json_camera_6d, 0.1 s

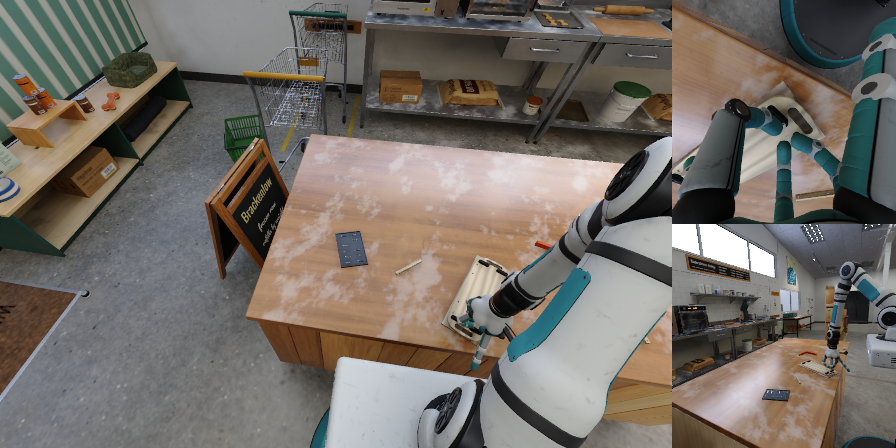R 406 297 856, -4 59 80, -79 -51 34, 17, tips 0 -16 133, 113 -36 129, 10 13 133, -10 13 133, -113 -36 129. Base. Camera 900, 0 -62 -78
{"arm": {"position": [0.406, 0.297, 0.856], "rotation": [-0.610, 0.623, -0.489, -0.791, -0.509, 0.338], "gripper": 0.017, "thumb": [0.000, -0.016, 0.133], "index": [0.113, -0.036, 0.129], "middle": [0.010, 0.013, 0.133], "ring": [-0.010, 0.013, 0.133], "little": [-0.113, -0.036, 0.129]}, "base": [0.000, 0.000, 0.000]}

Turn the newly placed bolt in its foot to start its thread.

{"arm": {"position": [0.407, 0.304, 0.861], "rotation": [-0.673, 0.580, -0.459, -0.738, -0.559, 0.376], "gripper": 0.017, "thumb": [0.000, -0.016, 0.133], "index": [0.113, -0.036, 0.130], "middle": [0.010, 0.013, 0.133], "ring": [-0.010, 0.014, 0.133], "little": [-0.113, -0.036, 0.130]}, "base": [0.000, 0.000, 0.000]}
